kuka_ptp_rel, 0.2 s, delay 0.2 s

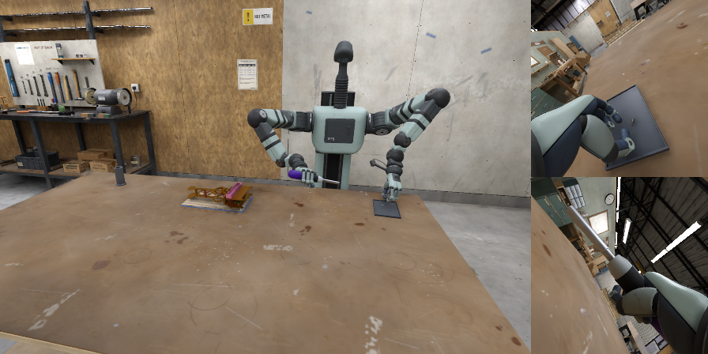R joints 108 39 23 123 -60 54 -114, 555 -148 94, 72 5 -69, 64 34 69, 0, tips 29 53 87, 17 30 59, 5 30 58, -8 27 53. L joints 131 36 24 132 22 36 -6, 462 176 23, 8 -25 -96, -99 -13 -5, 6, tips 15 -26 91, 15 -52 91, 6 -36 62, -8 -34 56. Torso joints 609. Base. Camera 1618 -159 526, -93 -14 -34, -14 99 0

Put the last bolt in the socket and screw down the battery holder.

R: PTP_REL {A1 0.00, A2 -0.04, A3 0.03, A4 0.04, A5 -0.03, A6 0.07, A7 -0.07}
L: PTP_REL {A1 -1.19, A2 -10.84, A3 2.91, A4 -0.59, A5 13.12, A6 -4.46, A7 27.01}
L: GRIP(5.4)
